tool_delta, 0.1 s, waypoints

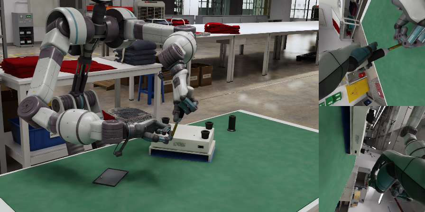R 71 539 1513, 95 22 -22, 28 -25 93, 0, tips 25 50 133, 28 66 135, 9 54 85. L 167 420 1493, 72 70 2, 26 -29 92, 0, tips 85 -118 98, 31 -50 99, 7 -52 90. Base. Camera 715, 1 26 97, 100 -3 0

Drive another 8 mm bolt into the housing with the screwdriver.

R501500499500501500501t500501499i500499499m500500500 L504503481495489496500t498499501i501499494m501499494 B500500500
